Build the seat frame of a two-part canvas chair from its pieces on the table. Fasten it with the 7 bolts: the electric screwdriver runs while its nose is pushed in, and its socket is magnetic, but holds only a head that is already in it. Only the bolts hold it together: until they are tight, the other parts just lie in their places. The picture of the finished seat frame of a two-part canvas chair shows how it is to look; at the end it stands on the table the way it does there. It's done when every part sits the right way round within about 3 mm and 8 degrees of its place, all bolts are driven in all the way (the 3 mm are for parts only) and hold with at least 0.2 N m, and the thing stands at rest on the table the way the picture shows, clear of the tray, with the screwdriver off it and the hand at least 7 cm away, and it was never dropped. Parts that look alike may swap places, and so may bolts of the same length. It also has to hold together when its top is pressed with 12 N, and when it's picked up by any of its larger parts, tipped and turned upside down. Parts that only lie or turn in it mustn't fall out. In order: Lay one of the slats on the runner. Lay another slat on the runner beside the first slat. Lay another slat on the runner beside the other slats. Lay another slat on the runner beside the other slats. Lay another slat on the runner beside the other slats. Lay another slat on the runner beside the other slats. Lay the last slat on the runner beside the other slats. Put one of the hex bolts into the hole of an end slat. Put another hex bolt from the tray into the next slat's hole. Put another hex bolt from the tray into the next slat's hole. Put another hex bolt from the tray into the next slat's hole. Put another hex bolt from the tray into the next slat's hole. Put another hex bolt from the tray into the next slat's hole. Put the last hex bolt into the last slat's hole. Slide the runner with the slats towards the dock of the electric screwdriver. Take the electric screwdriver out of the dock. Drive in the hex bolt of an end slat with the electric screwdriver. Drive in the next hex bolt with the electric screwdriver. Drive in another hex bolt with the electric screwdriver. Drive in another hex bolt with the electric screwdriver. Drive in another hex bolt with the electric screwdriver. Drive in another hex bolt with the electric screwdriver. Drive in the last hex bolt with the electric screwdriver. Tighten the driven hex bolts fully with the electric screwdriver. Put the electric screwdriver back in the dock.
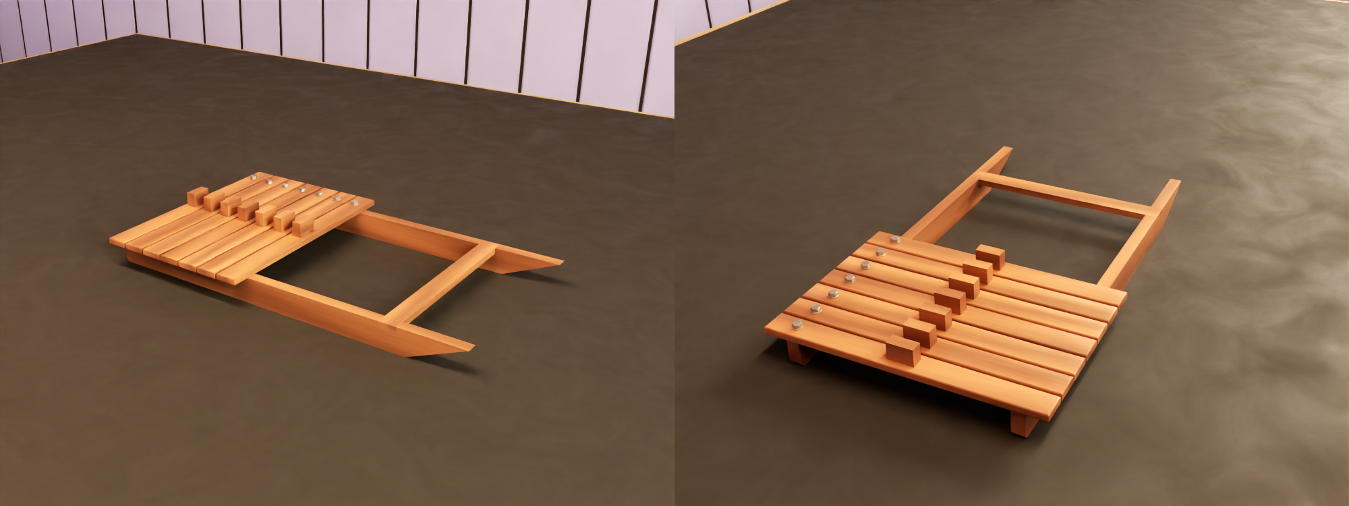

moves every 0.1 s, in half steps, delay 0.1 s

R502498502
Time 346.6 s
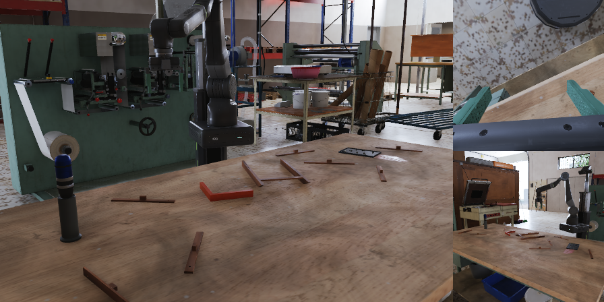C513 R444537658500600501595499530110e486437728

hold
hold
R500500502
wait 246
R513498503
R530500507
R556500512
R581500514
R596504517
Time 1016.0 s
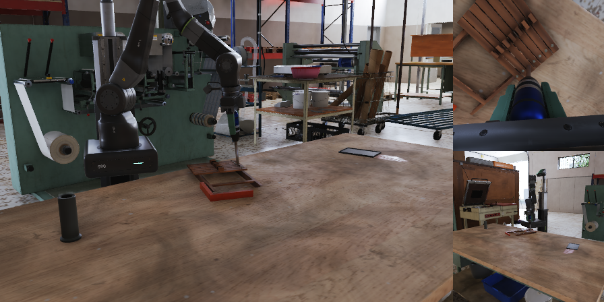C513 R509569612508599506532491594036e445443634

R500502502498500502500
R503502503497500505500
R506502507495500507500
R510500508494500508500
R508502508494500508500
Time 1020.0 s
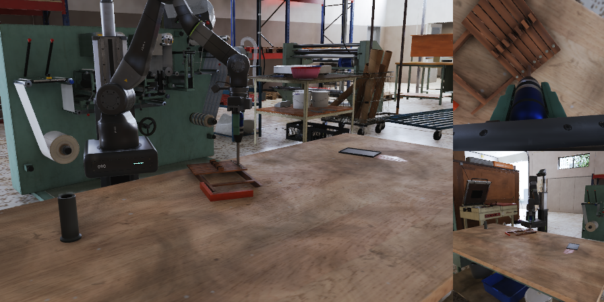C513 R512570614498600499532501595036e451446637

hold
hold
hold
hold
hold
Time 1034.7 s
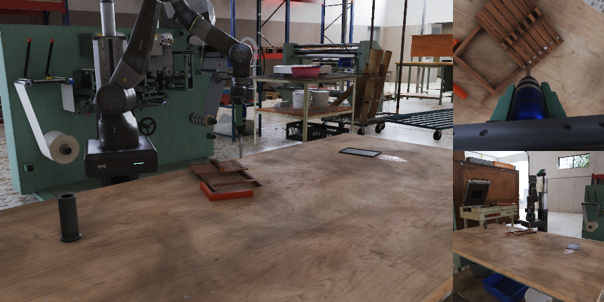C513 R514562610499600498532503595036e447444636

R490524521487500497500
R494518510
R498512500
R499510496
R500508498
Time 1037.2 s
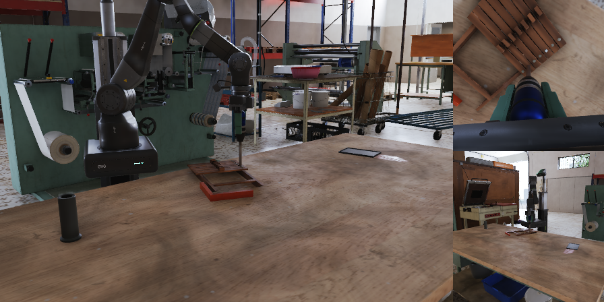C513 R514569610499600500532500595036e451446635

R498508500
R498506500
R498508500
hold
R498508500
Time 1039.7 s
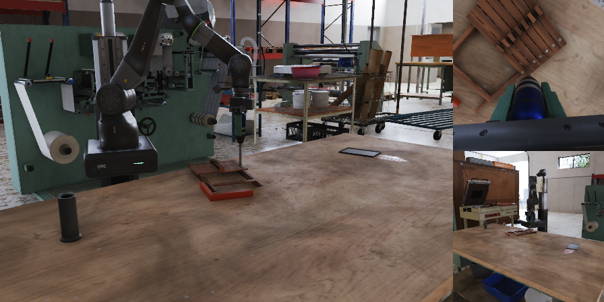C513 R514570610499600500532500595036e452447635

hold
hold
R498510500
hold
hold
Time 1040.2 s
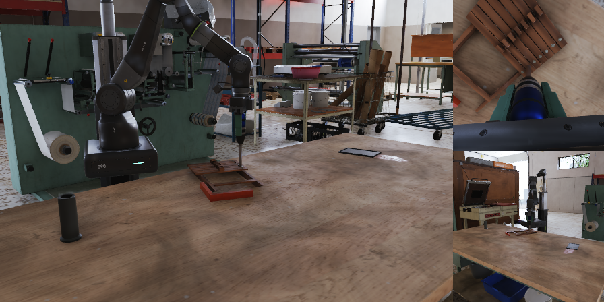C513 R514570611499600500532501595036e453447635

hold
R498510500
hold
hold
R498510500
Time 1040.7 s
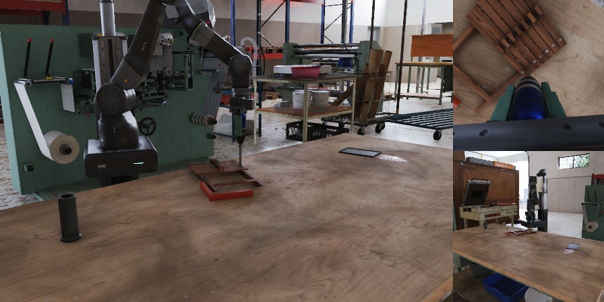C513 R514571611499600500532501595036e453447635

hold
hold
R498510498
hold
hold
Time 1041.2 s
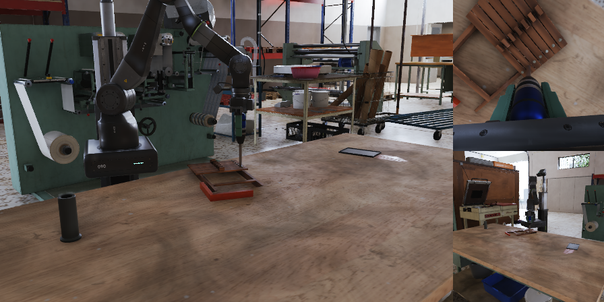C513 R514571611499600500531501595036e453447635

hold
hold
hold
hold
hold
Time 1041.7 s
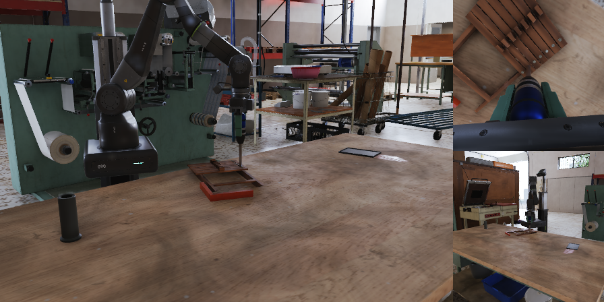C513 R514571610499600500532500595036e453447634

hold
R496510501
R489508498502500491500
R480508494507500484500
R471506490511500475500
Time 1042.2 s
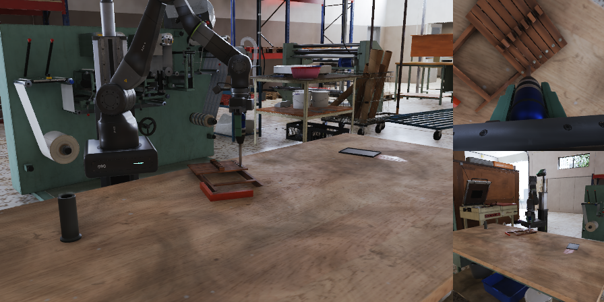C513 R513571610501600500532500595036e452446634

R469506489510500471500
R467506489510502471500
R467506489510502473500
R469506491509500475500
R473502492508500480500
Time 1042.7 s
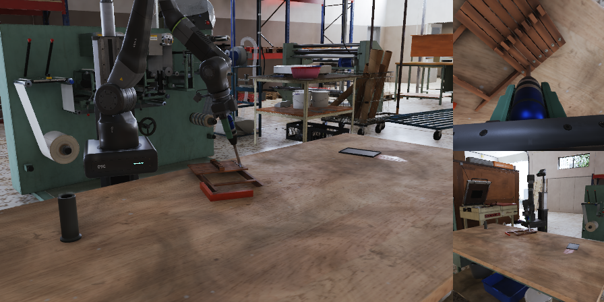C513 R505571608528595510530482594035e440441631

R487488495
R502472498498500502500
R516464500495500513500
R529466500491500523500
R534472498490500529500
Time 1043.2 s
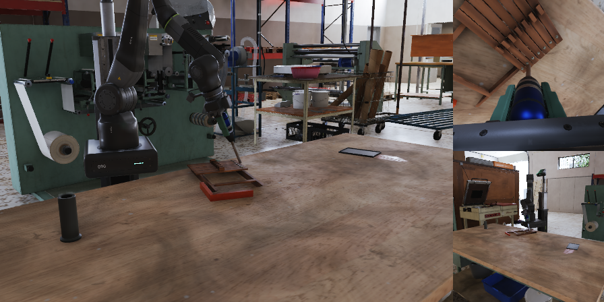C513 R504567607532594512529479593036e435439631

R536478498491500531500
R534482496490500529500
R530484497489500525500
R520488499492500518500
R514492499496500511500
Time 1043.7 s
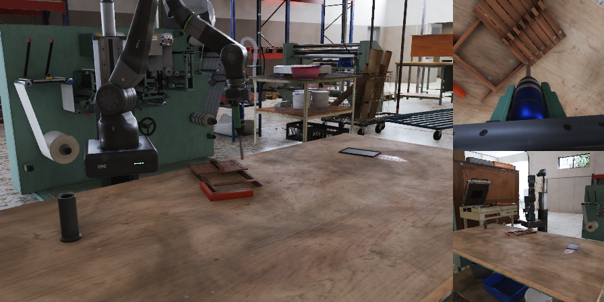C513 R514562606505600502532496595036e445443633

R508494498499500506500
R504496499499500504500
hold
hold
hold
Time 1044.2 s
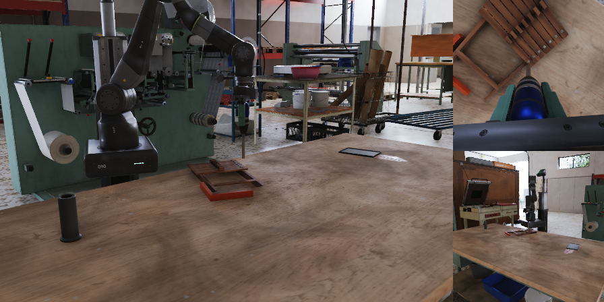C513 R516561606499600500532500595036e449445633

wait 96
R498500500
R496510501
R493520504
R493524504
R494524501
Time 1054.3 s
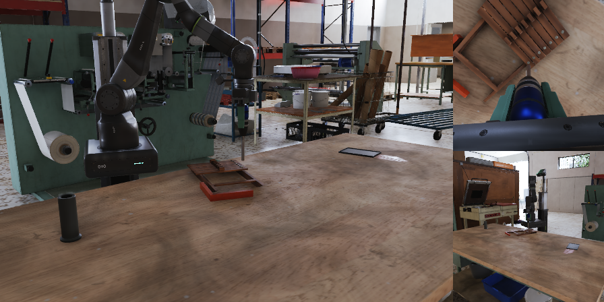C513 R516563606499600500532500595036e450445633

R496518501
R496512501
R498508500
R498508500
hold
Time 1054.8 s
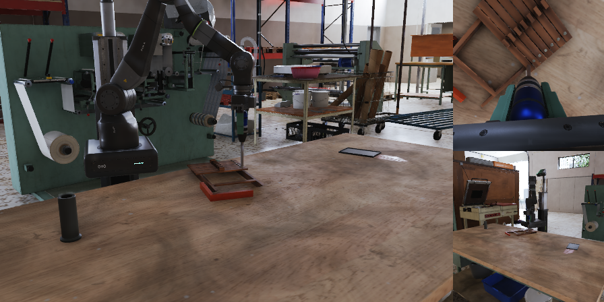C513 R515568606499600500532500595036e452447633

R498506500
hold
hold
hold
hold
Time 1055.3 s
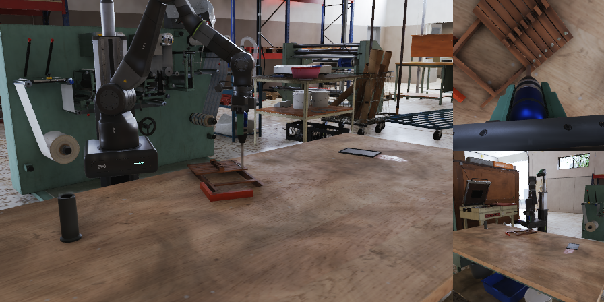C513 R515569606499600500532501595036e453447633

hold
hold
hold
hold
hold
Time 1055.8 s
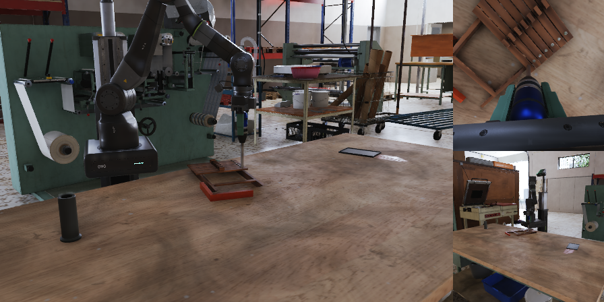C513 R515569606499600500532501595036e453447633

hold
R498504500
R498506500
R498508500
hold
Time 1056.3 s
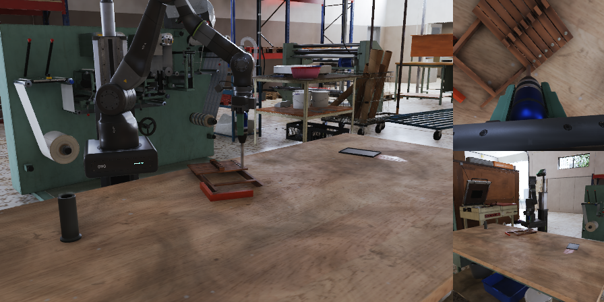C513 R515569606499600500532501595036e453447633

R498508502
hold
hold
R498508500
hold
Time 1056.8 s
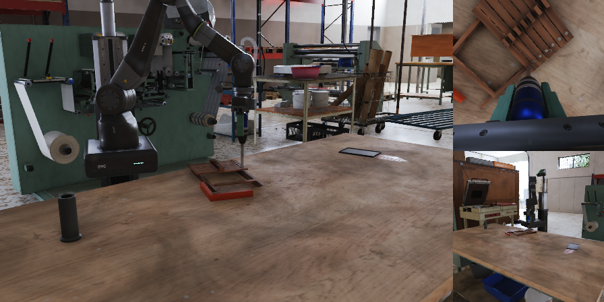C513 R515570606498600499532501595036e454447633

hold
R498508500
hold
R498508500
hold
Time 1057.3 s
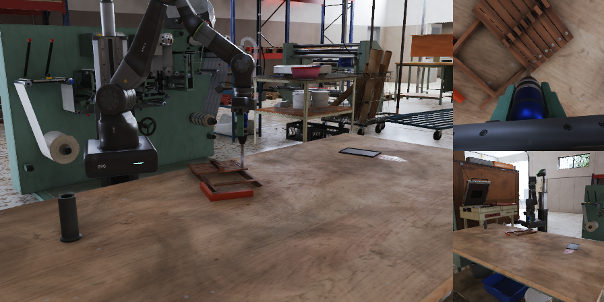C513 R515570606498600499532501595036e454448633

R498508500
R498510500
hold
R498508500
hold
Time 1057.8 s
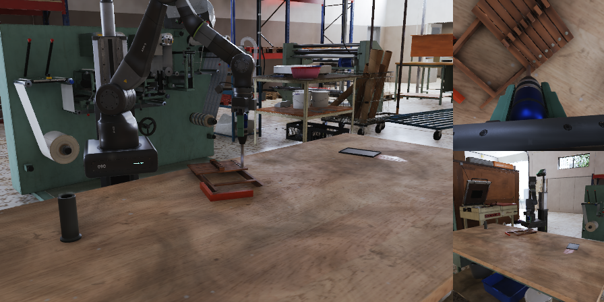C513 R515570606498600499532501595036e454448633

hold
R498508500
hold
R498508500
hold
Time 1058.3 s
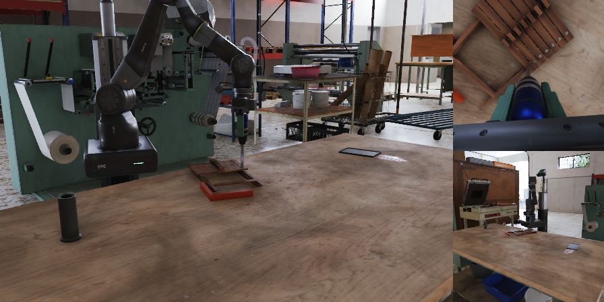C513 R515570606498600499532501595036e454448633

R498510500
hold
R498508500
hold
hold
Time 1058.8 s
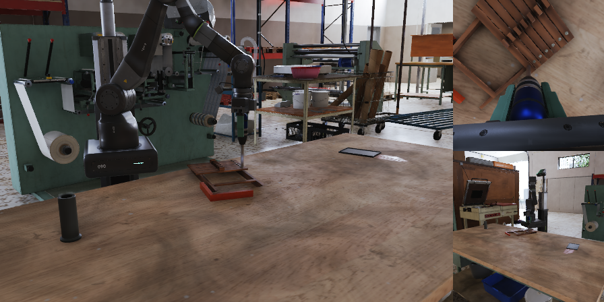C513 R515570606498600500532501595036e454448633

R498508500
hold
R498510500
hold
R498508500
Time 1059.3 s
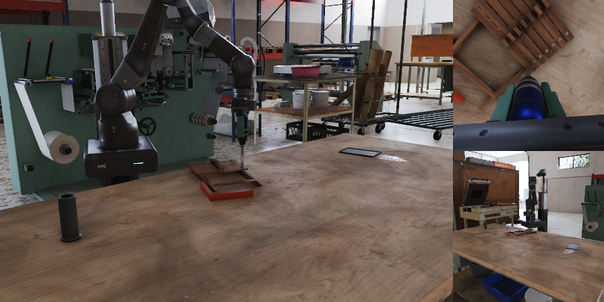C513 R515571606499600500532501595036e454448633

hold
hold
hold
hold
R498510500
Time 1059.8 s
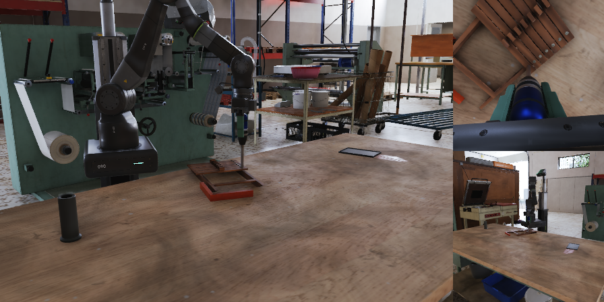C513 R515571606499600500532501595036e454448633

hold
hold
hold
hold
hold
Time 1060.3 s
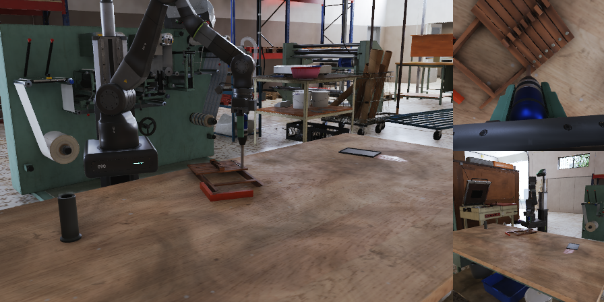C513 R515571606499600500532501595036e454448633

hold
hold
hold
hold
R496508501
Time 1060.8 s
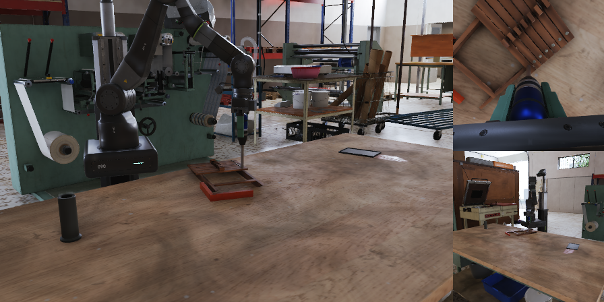C513 R515571606499600500532501595036e454448633

R489508498505500493500
R483506496507500484500
R474504494509500477500
R470504493510500473500
R467504491512500471500
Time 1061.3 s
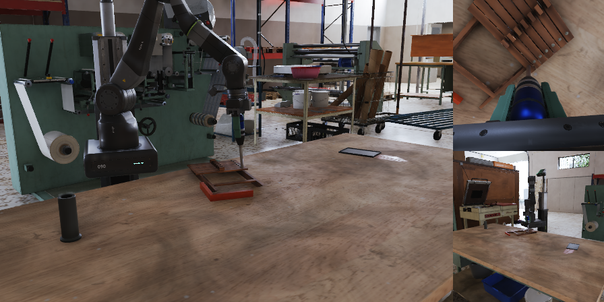C513 R512571605509600503532494595036e449445631

R467502491512500471500
R470502493510500473500
R472500494509500477500
R481488498506500488500
R491474504
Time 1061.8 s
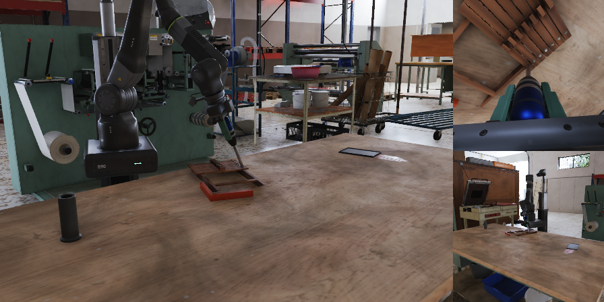C513 R505571603536593513528477593036e439441627

R500470525496500509500
R503476547493500516500
R506484562493500522500
R507488568491500525500
R508490572492500527500
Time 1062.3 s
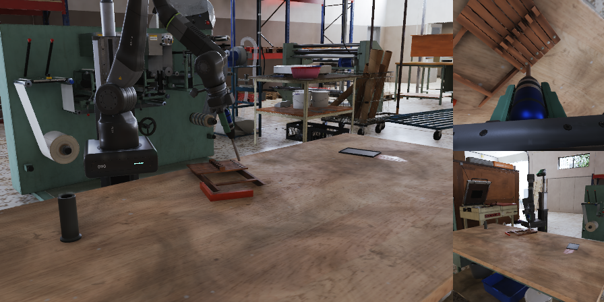C513 R505566612526596509530483594036e435439634

R506490572492500527500
R506494562493500522500
R505496550494500518500
R502498536497500513500
R499496523498500509500
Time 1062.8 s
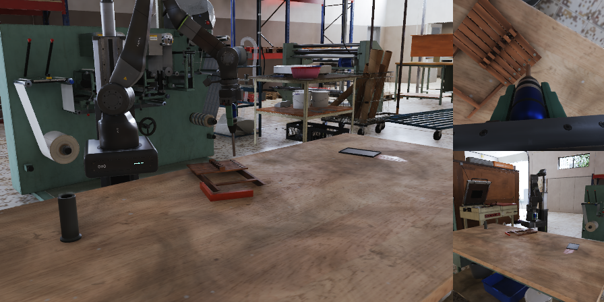C513 R507564629504600501532498595036e440440642

R499496513499500506500
R498498509
R499498504
hold
hold
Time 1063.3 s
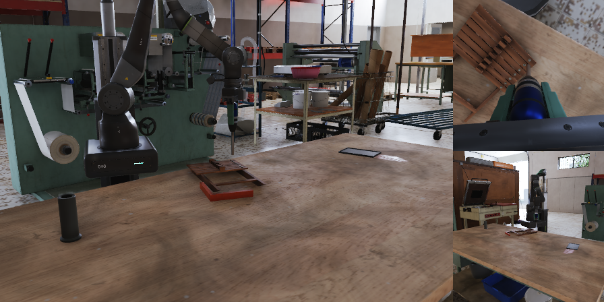C513 R507564633499600500532500595036e442441644

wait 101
R495504503
R489514507
R489520507
R491518506
R495516505
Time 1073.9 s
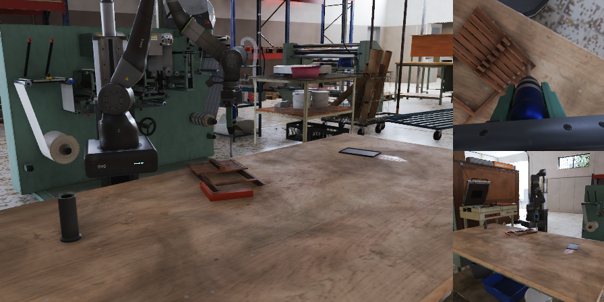C513 R506567634499600500532500595036e443442645

R497514503
R498514500
R498518498
R498516498
hold
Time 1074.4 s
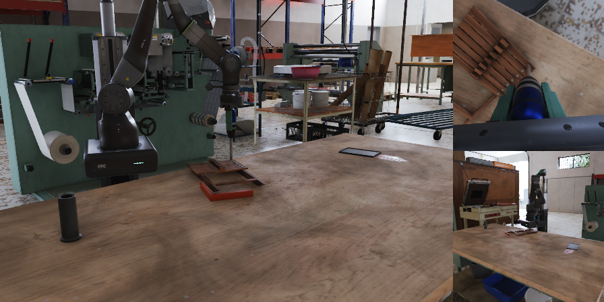C513 R506570634499600499532501595036e445443645

hold
hold
hold
hold
hold
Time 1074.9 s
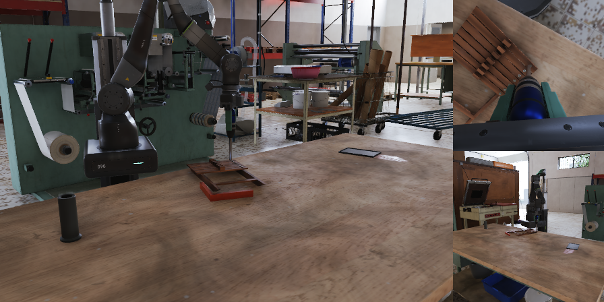C513 R505570634498600499532502595036e445443646

hold
hold
hold
hold
hold
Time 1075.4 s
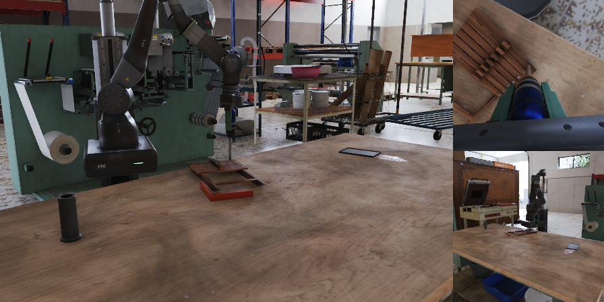C513 R505570635498600500532501595036e445443645

hold
R494516501
R500514500
R501512496
R496510501
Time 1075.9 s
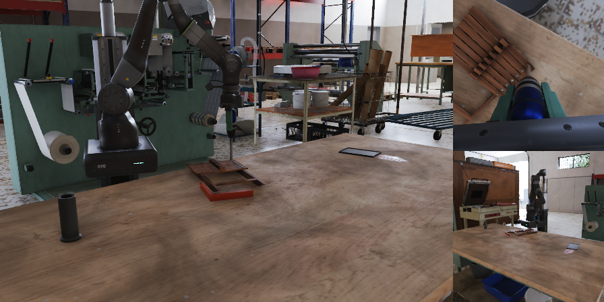C513 R506570634500600500532500595036e445443645

hold
R500510502
hold
R498508502
hold
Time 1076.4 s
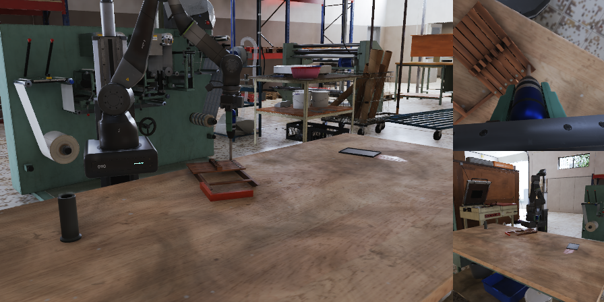C513 R506571634498600500531501595036e445443645

R496508501
hold
R496510499
R496510499
R495510497
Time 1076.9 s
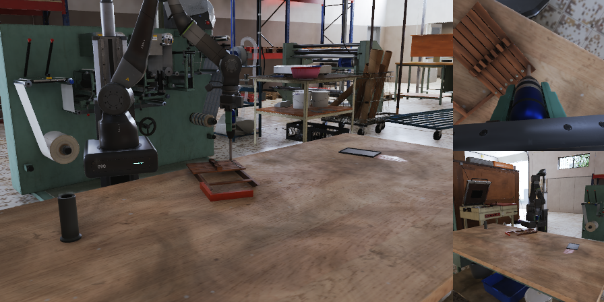C513 R505571634499600499532501595036e445443645

R497510497
hold
hold
R498510500
hold
